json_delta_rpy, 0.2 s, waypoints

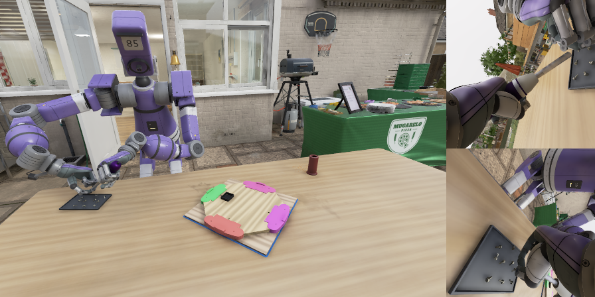R 449 -201 32, 45 48 -76, -82 56 -13, 0, tips 17 40 107, 19 50 108, 7 44 66, -10 41 59. L 550 -85 98, 72 14 -68, -53 74 -40, 0, tips 36 -65 102, 20 -35 71, 5 -35 71, -9 -31 66. Base. Camera 1214 188 464, -92 17 -36, 19 98 -3

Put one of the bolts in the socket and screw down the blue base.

{"right": {"position": {"x": -0.1, "y": 0.1, "z": 0.1}, "thumb": {"thumb_x": 0.1, "thumb_y": 3.9, "thumb_z": -2.1}, "index": {"index_x": 0.0, "index_y": -2.8, "index_z": -1.4}, "middle": {"middle_x": -0.1, "middle_y": 0.1, "middle_z": 0.6}, "ring": {"ring_x": 0.0, "ring_y": -0.5, "ring_z": 0.7}}, "left": {"position": {"x": 6.1, "y": 14.8, "z": 12.3}, "thumb": {"thumb_x": -2.5, "thumb_y": -9.3, "thumb_z": -5.7}, "index": {"index_x": 1.8, "index_y": -8.0, "index_z": -15.0}, "middle": {"middle_x": 0.0, "middle_y": -9.9, "middle_z": -14.1}, "ring": {"ring_x": -1.0, "ring_y": -12.1, "ring_z": -15.8}}, "base": {"forward": 0.1, "left": 0.1, "turn_left": 0.0}}
